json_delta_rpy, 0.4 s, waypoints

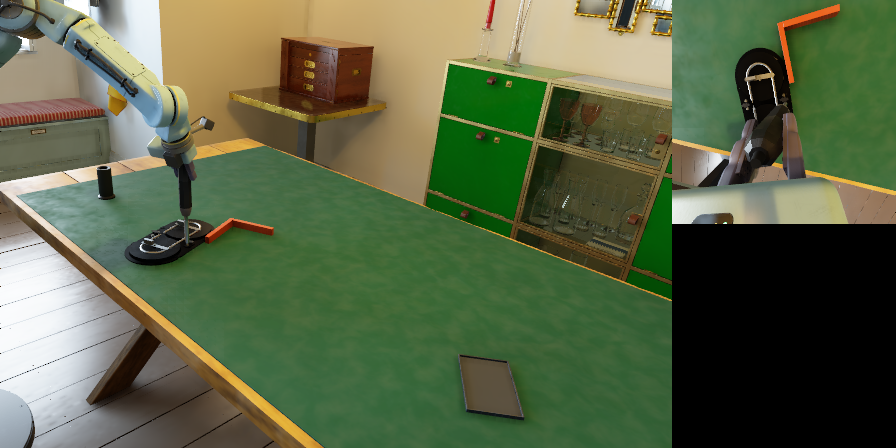R 560 -325 201, 40 16 -90, 38 -93 0, 28. Base. Camera -98 -1344 640, 69 59 -42, 67 -73 8

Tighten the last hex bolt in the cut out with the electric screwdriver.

{"arm": {"position": {"x": 0.0, "y": 0.0, "z": -2.0}, "rotation": {"roll": 0.1, "pitch": 0.7, "yaw": 0.0}, "grip": 0.02}, "base": {"forward": 0.0, "left": -0.3, "turn_left": 0.0}}
